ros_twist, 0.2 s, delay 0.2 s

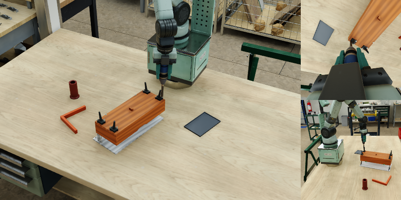R 332 83 246, 3 -2 -100, 50 -86 3, 37. Camera 1664 733 1239, -70 -38 -61, -47 88 0

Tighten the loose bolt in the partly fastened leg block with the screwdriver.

twist: {linear: {x: -0.001, y: 0.002, z: -0.001}, angular: {x: 0.00, y: 0.00, z: 0.00}}
gripper: {position: 0.027}
